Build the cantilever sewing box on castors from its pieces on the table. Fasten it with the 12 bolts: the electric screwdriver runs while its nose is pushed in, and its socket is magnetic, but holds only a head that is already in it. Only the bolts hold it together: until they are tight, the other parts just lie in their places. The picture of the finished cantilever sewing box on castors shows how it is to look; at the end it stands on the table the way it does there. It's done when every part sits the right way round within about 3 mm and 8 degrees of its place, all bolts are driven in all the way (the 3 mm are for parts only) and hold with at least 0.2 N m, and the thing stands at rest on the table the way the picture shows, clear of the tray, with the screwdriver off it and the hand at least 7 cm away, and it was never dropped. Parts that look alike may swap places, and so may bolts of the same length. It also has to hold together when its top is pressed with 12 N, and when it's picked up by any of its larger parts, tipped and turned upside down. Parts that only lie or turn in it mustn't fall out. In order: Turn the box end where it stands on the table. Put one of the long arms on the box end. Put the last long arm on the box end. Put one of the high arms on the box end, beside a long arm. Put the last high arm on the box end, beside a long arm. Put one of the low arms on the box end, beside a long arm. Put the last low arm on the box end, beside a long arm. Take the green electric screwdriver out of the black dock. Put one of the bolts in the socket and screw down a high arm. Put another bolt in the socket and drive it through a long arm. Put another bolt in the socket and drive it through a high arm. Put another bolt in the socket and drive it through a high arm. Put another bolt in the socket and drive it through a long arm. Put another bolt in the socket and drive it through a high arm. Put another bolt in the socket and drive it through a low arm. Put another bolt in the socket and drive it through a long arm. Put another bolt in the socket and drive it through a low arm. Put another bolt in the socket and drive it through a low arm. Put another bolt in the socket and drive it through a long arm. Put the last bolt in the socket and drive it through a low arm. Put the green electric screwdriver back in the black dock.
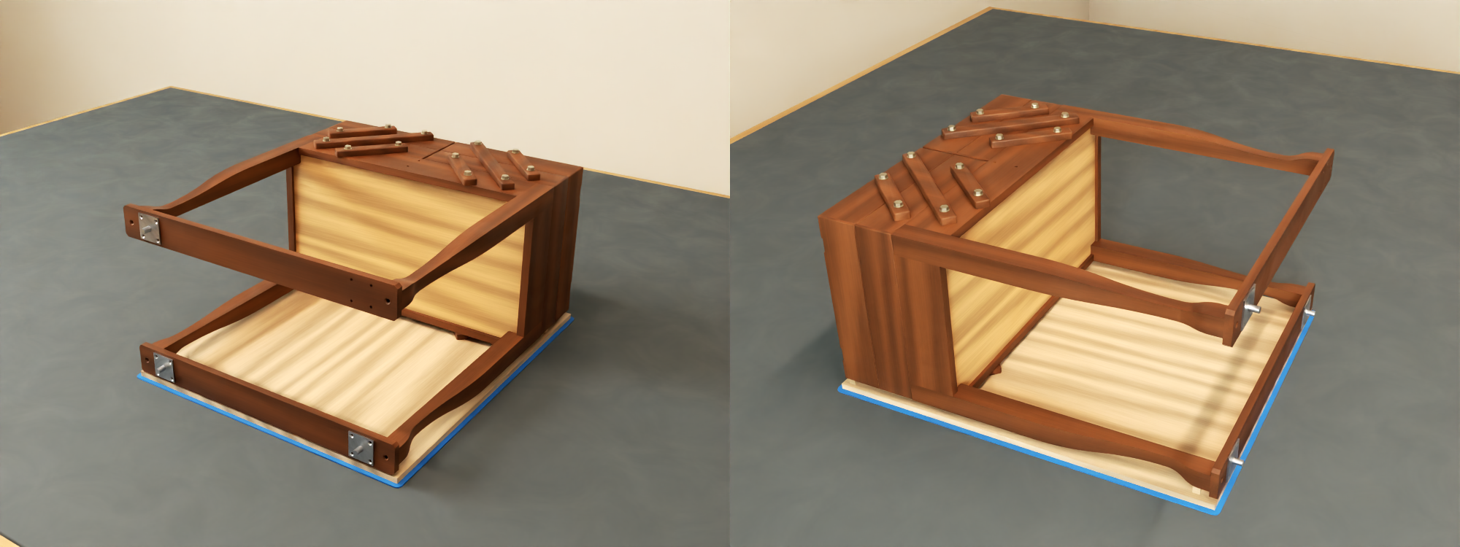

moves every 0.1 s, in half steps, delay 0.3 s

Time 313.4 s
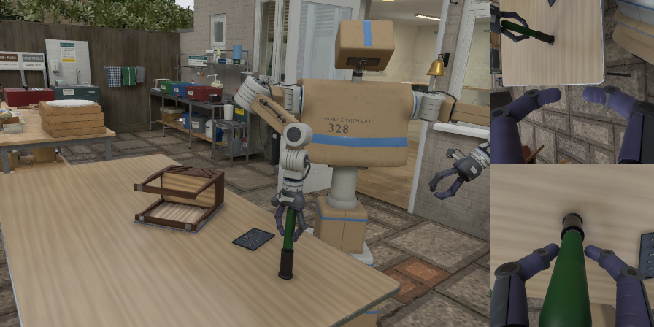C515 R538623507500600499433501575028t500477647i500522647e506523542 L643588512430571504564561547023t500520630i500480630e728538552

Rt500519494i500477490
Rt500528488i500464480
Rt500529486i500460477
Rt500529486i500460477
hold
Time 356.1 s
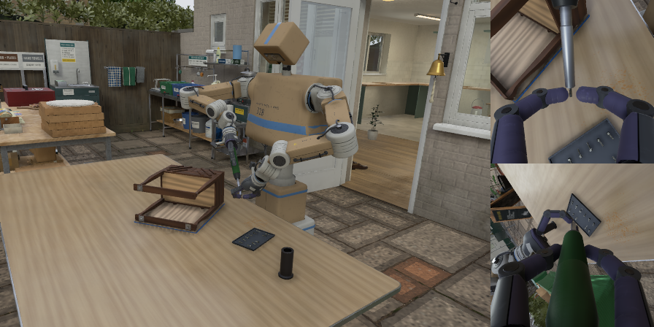C515 R493602615519566427520570568023t500481645i500520647e435544700 L500627590459571558589518541010t500513630i500487630e580555541

R499488509502500501500 L507508478497496493500
R498482513 L504510479493492486500
R496476517504500501500i500460477 L502512482488486478500
R494468524506500502500 L500514481486484474500
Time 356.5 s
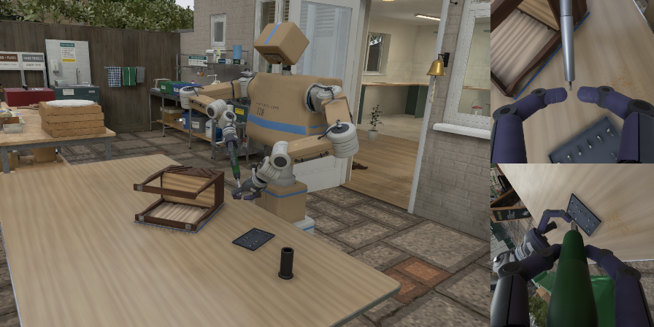C515 R493601615519566427520570569023t500481645i500520647e435543700 L501628587460572557589517542010t500514630i500487630e580555541

R491462525511500502500 L503518478486484474500
R487458520517500504500 L503518473485482476500
R483454518524500506500 L504520472484482477500
R480450520531502508500 L503520471484482477500
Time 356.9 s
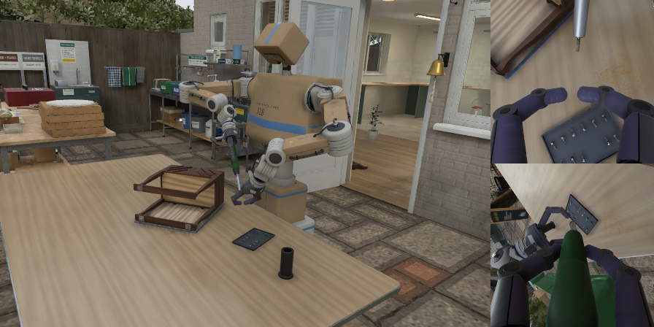C515 R492596619518569430519567572023t500481645i500520647e434534700 L501632582467582546586506550010t500514630i500487630e575554541

R479448522534504510500 L504522469482480476500
R477450521534504510500 L504520469481480478500
R475450520535502509500 L505518467481480478500
R477450521535502509500 L506520468482480481500e459494511
